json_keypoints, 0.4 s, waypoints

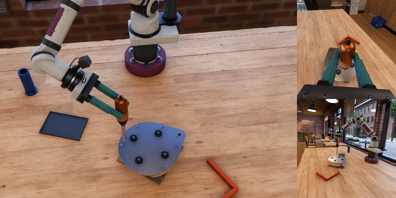R 421 -115 241, 37 79 -49, 91 -42 1, 35. Camera 985 -111 954, -64 8 -77, 12 99 0
{"arm": {"points": [376.2, -209.0, 299.9, 396.0, -103.1, 240.3, 445.9, -126.4, 240.8]}}

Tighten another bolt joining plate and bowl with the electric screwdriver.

{"arm": {"points": [379.9, -216.1, 294.5, 404.1, -112.2, 235.0, 445.3, -131.5, 235.5]}}
